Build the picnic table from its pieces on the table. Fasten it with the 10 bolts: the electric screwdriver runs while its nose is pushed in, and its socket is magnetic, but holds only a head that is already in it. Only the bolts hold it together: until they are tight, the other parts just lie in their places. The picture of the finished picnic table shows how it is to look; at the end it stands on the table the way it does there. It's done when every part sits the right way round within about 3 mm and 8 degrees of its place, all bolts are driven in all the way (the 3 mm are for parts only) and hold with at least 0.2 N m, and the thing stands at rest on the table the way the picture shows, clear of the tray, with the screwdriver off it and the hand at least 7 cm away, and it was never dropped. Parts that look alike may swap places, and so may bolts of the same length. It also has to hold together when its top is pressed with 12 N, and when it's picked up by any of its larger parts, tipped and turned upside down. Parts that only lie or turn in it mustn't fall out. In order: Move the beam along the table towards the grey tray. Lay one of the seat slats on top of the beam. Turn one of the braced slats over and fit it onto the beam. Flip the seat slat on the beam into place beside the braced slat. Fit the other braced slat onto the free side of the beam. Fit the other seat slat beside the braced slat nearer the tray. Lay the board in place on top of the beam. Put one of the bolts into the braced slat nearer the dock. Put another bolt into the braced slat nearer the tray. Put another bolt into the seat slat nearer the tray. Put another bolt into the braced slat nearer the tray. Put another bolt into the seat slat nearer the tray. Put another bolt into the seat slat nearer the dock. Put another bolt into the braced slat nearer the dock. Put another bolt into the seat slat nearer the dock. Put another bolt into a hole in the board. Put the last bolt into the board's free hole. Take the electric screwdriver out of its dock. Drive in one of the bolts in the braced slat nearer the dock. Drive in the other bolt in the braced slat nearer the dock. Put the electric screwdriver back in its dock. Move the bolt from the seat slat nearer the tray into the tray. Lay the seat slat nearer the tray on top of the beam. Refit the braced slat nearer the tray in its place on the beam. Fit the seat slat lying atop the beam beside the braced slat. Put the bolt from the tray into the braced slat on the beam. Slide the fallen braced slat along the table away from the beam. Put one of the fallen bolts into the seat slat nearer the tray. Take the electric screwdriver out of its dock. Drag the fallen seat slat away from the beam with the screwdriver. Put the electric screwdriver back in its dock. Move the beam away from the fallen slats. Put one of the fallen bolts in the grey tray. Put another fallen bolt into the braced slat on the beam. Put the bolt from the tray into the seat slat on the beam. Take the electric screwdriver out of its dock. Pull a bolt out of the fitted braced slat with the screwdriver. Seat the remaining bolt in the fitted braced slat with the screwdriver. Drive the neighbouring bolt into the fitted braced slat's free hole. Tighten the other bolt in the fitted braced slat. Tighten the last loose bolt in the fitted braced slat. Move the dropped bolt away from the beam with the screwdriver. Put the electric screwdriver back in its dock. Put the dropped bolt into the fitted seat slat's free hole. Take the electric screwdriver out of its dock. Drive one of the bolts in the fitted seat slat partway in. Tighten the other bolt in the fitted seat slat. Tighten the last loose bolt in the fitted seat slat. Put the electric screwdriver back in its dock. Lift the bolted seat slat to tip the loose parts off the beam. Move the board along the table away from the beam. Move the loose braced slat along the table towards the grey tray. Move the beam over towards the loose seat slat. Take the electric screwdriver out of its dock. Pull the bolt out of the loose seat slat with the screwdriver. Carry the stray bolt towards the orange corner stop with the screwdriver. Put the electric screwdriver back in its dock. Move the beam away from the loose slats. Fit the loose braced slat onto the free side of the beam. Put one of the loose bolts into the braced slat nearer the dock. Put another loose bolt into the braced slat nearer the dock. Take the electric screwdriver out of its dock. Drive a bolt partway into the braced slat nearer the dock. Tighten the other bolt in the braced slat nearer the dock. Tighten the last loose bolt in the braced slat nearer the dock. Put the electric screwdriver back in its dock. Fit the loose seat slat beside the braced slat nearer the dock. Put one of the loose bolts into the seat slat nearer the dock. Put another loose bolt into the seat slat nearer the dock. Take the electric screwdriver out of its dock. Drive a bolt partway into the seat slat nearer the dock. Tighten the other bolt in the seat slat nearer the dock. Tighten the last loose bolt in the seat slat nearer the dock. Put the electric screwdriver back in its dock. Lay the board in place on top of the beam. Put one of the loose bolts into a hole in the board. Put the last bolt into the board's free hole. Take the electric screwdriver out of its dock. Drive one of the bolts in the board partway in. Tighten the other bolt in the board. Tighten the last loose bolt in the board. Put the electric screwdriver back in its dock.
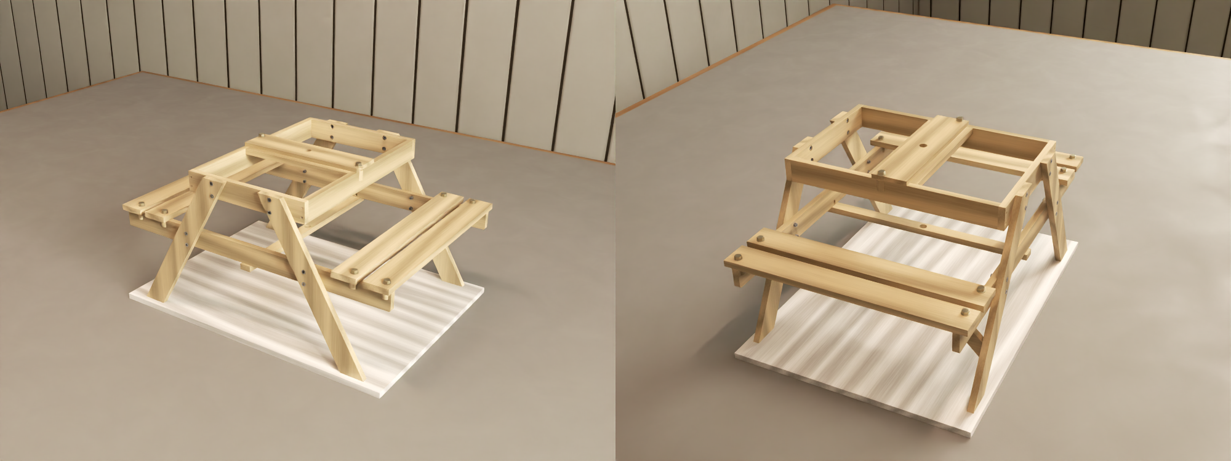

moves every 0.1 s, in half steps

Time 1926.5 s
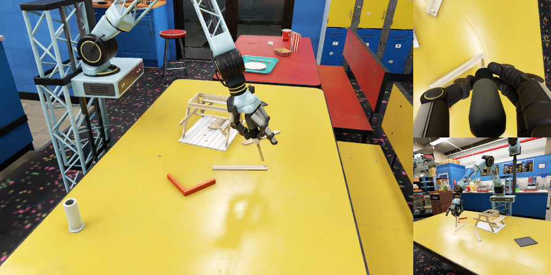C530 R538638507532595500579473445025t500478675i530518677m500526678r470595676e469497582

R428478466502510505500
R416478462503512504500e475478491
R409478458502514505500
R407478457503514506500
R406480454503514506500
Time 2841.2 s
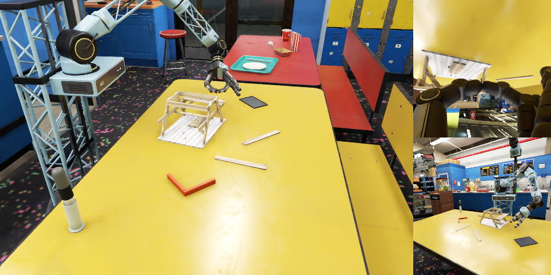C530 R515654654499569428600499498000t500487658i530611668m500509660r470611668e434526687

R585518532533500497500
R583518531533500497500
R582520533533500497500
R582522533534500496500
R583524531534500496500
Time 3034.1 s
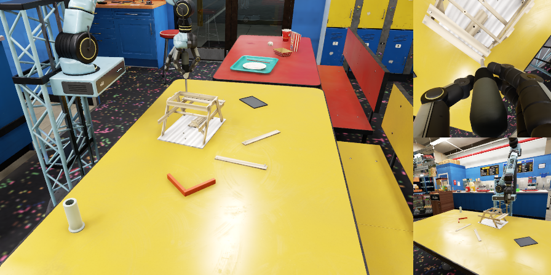C530 R472616639497600499402497480024t500478675i530518677m500526678r470595677e389470653

hold
hold
hold
hold
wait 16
R498498499
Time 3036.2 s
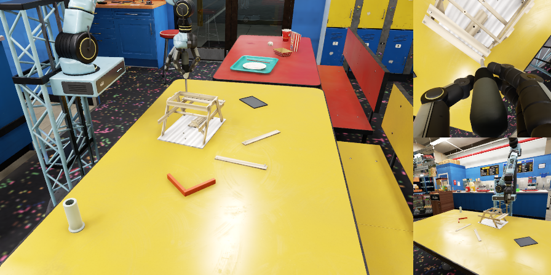C530 R472616639497600499402497480024t500478675i530518677m500526678r470595677e389470653

R499500497
Rm500479492
hold
hold
hold
hold
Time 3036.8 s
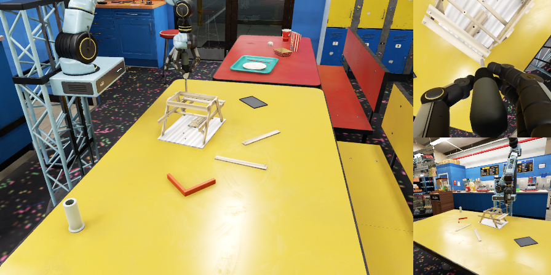C530 R472617639497600499402497480024t500478675i530518677m500526678r470595677e389470653

hold
hold
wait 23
R500500500
hold
R500500500
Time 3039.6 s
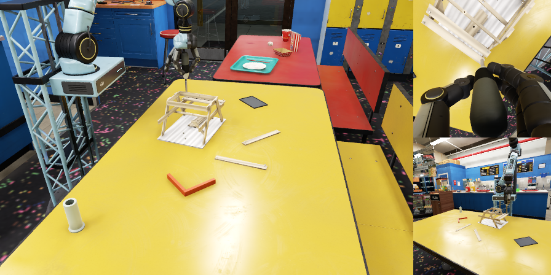C530 R472617639497600499402497480024t500478675i530518677m500526678r470595677e389470653

R498500499
hold
R500498500
hold
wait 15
R500500500
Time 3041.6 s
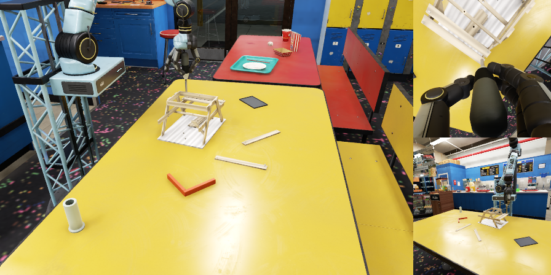C530 R472617639497600499402497480024t500478675i530518677m500526678r470595677e389470653

hold
R500500500
hold
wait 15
R500502500
R500506500
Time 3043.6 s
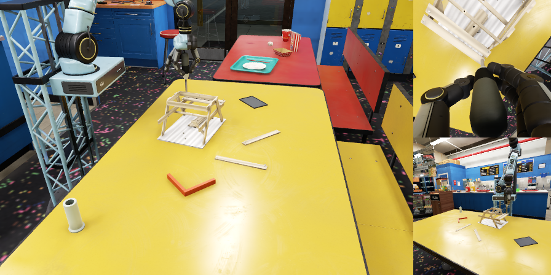C530 R472618639497600499402497480024t500478675i530518677m500526677r470595677e390470654

R500508500
R500508500
R498506499
hold
hold
